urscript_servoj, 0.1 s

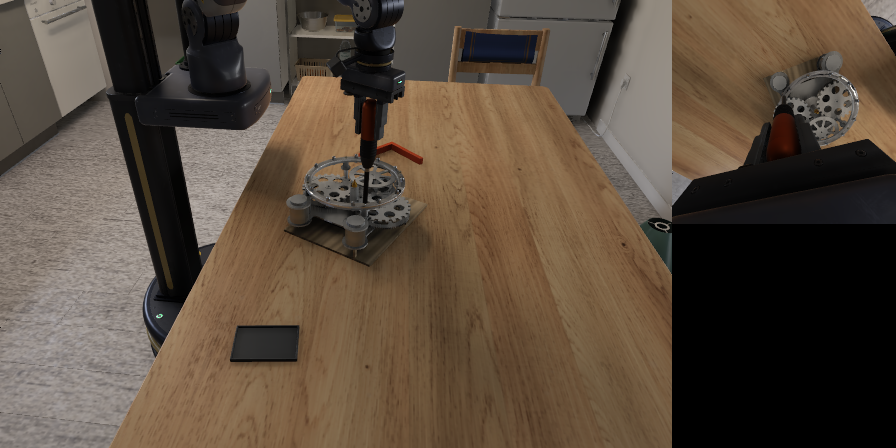R joints 40 48 64 0 68 -100, 478 -355 1037, -2 0 -100, -86 50 1, 33. Torso joints 595. Base. Camera 514 -1245 1439, -9 81 -57, 99 12 1
servoj([0.7022, 0.8374, 1.1220, -0.0068, 1.1858, -1.7427])
rq_move(178)
set_torso([0.595])
set_base([0.000, 0.000, 0.0000])

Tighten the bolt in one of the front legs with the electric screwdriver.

servoj([0.7029, 0.8349, 1.1428, -0.0025, 1.1540, -1.7443])
rq_move(255)
